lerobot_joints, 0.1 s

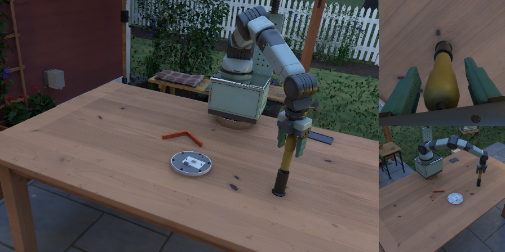R joints -15 60 32 68 -23 62 75, 501 302 183, -12 7 -99, 50 86 0, 62. Camera 1514 310 696, -84 -31 -44, -38 92 8
{"j1.pos": -14.8, "j2.pos": 60.0, "j3.pos": 31.9, "j4.pos": 67.6, "j5.pos": -22.8, "j6.pos": 62.3, "j7.pos": 74.9, "grip.pos": 66}

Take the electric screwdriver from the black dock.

{"j1.pos": -14.9, "j2.pos": 60.0, "j3.pos": 31.9, "j4.pos": 67.6, "j5.pos": -22.8, "j6.pos": 62.3, "j7.pos": 74.9, "grip.pos": 25}
